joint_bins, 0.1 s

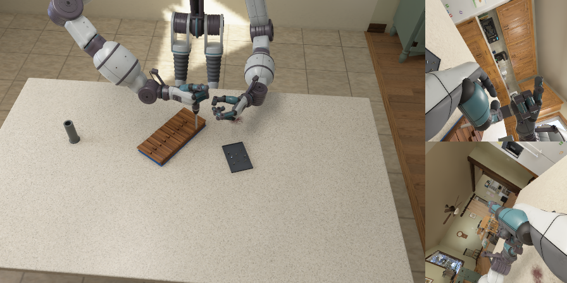R joints 90 32 -128 98 -126 -43 -72, 510 112 256, -57 82 6, 82 57 -5, 0, tips 85 117 98, 32 53 90, 7 51 85. L joints -1 15 -1 102 113 -41 5, 559 123 181, 15 -97 19, -99 -13 8, 1, tips 24 -43 133, 27 -74 136, 9 -54 92. Torso joints 559. Base. Camera 1721 210 1376, -63 -4 -77, -8 100 1

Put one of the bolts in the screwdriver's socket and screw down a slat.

127 128 130 128 126 129 129 0 128 128 128 128 128 128 128 128 128 128 128 128 128 128 128 128 2 128 128 128 128 128 128 128 128 128 128 128 128 128
